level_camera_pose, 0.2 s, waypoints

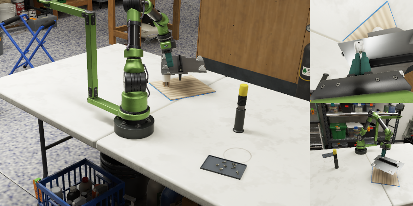R 96 703 1934, 24 97 -2, 3 1 100, 6. Camera 1618, 1 43 90, 100 -3 0
R524676733524597498503501600006

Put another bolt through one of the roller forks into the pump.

R524676733526597498503502600021
